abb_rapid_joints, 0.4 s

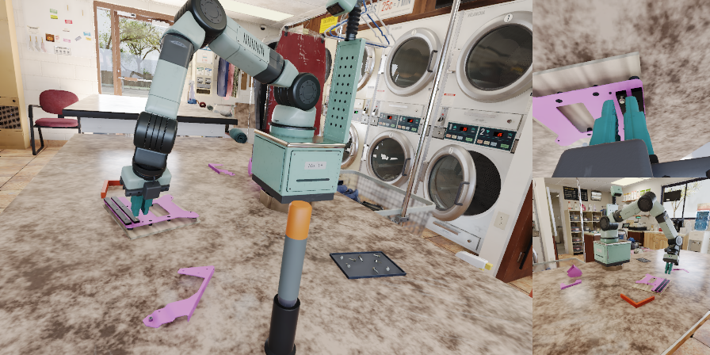R joints -9 63 28 94 -69 57 -28, 482 122 68, 14 -42 -90, 95 30 1, 11. Camera 500 835 371, -42 -86 -28, -91 41 10
MoveAbsJ [-8.8,62.8,28.4,94.2,-68.7,56.5,-28.3], vmax, fine, tool0;
g_MoveTo 11.0;

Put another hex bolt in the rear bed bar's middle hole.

MoveAbsJ [-11.0,60.1,31.1,97.7,-62.3,52.6,-12.7], vmax, fine, tool0;
